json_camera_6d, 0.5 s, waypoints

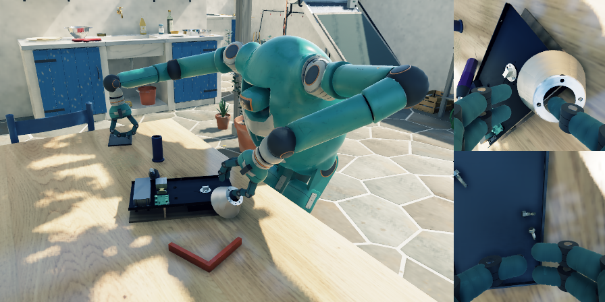R -432 -64 1570, 15 91 40, 94 -25 21, 4, tips 0 -11 129, 12 10 130, -12 10 130. L 12 92 1019, -50 48 72, 55 82 -16, 36, tips 0 27 145, 12 -26 147, -12 -26 147. Base. Camera 590, 1 -92 -39
{"right": {"position": [-0.432, -0.064, 1.570], "rotation": [-0.292, -0.342, 0.893, 0.945, -0.247, 0.214], "gripper": 0.004, "thumb": [0.000, -0.011, 0.129], "index": [0.012, 0.010, 0.130], "middle": [-0.012, 0.010, 0.130]}, "left": {"position": [0.012, 0.092, 1.019], "rotation": [0.662, -0.319, 0.678, 0.555, 0.817, -0.157], "gripper": 0.036, "thumb": [0.000, 0.027, 0.145], "index": [0.012, -0.026, 0.147], "middle": [-0.012, -0.026, 0.147]}, "base": [0.000, 0.000, 0.000]}

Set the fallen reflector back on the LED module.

{"right": {"position": [-0.432, -0.063, 1.570], "rotation": [-0.292, -0.343, 0.893, 0.945, -0.247, 0.214], "gripper": 0.004, "thumb": [0.000, -0.011, 0.129], "index": [0.012, 0.009, 0.130], "middle": [-0.012, 0.009, 0.131]}, "left": {"position": [0.002, 0.102, 1.034], "rotation": [0.670, -0.310, 0.675, 0.545, 0.822, -0.163], "gripper": 0.036, "thumb": [0.000, 0.027, 0.145], "index": [0.012, -0.025, 0.147], "middle": [-0.012, -0.026, 0.146]}, "base": [0.000, 0.000, 0.000]}
